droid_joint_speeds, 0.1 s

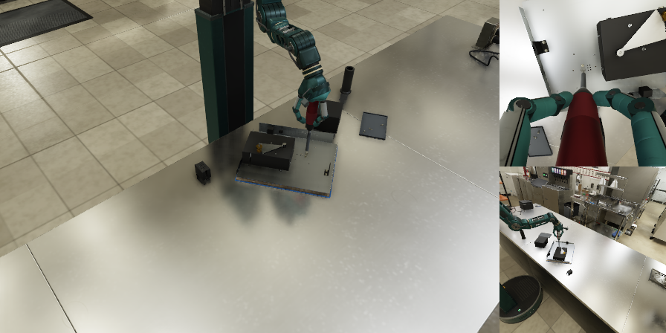R joints 25 20 83 13 -65 161, 530 -179 166, 1 1 -100, -99 12 -1, 28, tips 0 -22 152, 20 12 151, -19 11 152. Torso joints 801. Base. Camera 1154 -1002 932, -54 48 -69, 67 74 0

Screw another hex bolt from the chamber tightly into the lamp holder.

[0.00, -0.01, 0.02, 0.00, -0.01, 0.00, 0.91, 0.000, 0.000, 0.000, 0.000, 0.000, 0.000, 0.000, 0.000, 0.000, 0.000, 0.000, 0.000, 0.00]
